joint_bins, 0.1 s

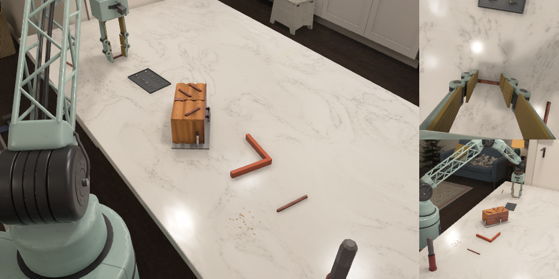R joints -19 55 72 0 53 -38, 936 322 27, 0 1 -100, -84 54 0, 54. Torso joints 11. Base. Camera -384 -426 822, 73 20 -65, 26 -97 0

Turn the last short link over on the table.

128 128 128 128 128 128 72 128 128 128 128
